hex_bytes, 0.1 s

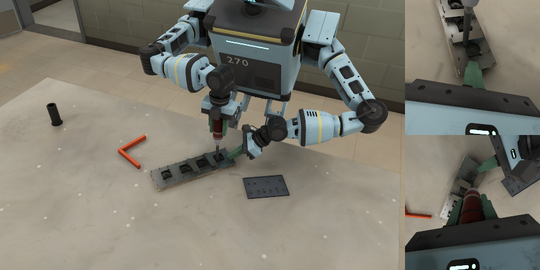R 52 749 930, -1 100 -1, 92 1 -40, 37. L 106 892 951, -74 67 5, 7 1 100, 0. Base. Camera 921, 0 64 77, 100 0 0

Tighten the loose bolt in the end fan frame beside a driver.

800800800800800800C1E800800800800800800FFF800800800
